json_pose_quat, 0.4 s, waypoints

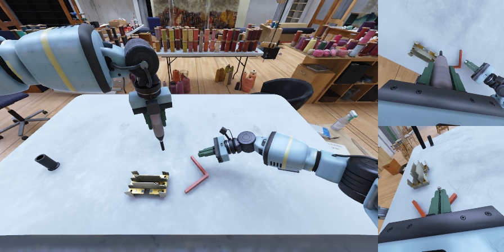R 497 -56 93, 0 91 -42, 99 -5 -12, 3. L 484 110 300, 0 1 -100, 32 -95 -1, 36. Base. Head 0 45. Camera 172 0 603, 71 0 -71, 0 -100 0
{"right": {"position": [0.497, -0.056, 0.093], "rotation": [0.404, -0.635, -0.556, -0.353], "gripper": 0.003}, "left": {"position": [0.484, 0.110, 0.300], "rotation": [0.003, -0.987, -0.163, 0.000], "gripper": 0.036}, "base": [0.000, 0.000, 0.000], "head": [-0.001, 0.787]}

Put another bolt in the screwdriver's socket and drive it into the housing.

{"right": {"position": [0.484, 0.054, 0.109], "rotation": [0.452, -0.549, -0.542, -0.447], "gripper": 0.000}, "left": {"position": [0.484, 0.109, 0.302], "rotation": [0.003, -0.987, -0.163, -0.001], "gripper": 0.000}, "head": [-0.002, 0.787]}
